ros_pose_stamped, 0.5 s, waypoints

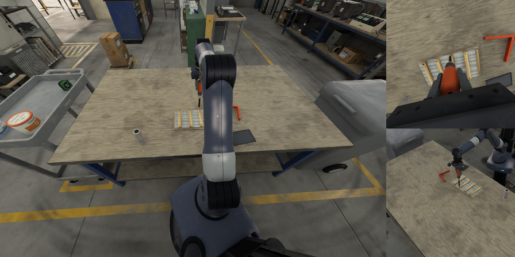R 606 -203 208, -3 2 -100, -31 -95 -1, 34. Base. Camera 9 121 688, 55 -25 -80, -42 -91 0
pose: {position: {x: 0.6064, y: -0.2033, z: 0.2081}, orientation: {x: -0.987, y: 0.159, z: 0.016, w: 0.007}}
gripper: {position: 0.0340}
base: {forward: 0.0000, left: 0.0000, turn_left: 0.000}

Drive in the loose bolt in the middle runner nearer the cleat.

pose: {position: {x: 0.5983, y: -0.2029, z: 0.1975}, orientation: {x: -0.987, y: 0.159, z: 0.016, w: 0.007}}
gripper: {position: 0.0243}
base: {forward: -0.0001, left: 0.0000, turn_left: 0.000}
